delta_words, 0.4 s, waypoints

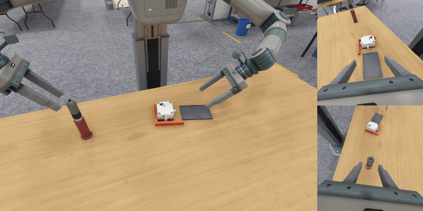R -346 373 420, 49 86 16, 31 0 -95, 62. L 216 483 572, -72 69 -4, -5 0 100, 110. Base. Camera 589, 0 69 73, 100 0 0

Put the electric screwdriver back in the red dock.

done
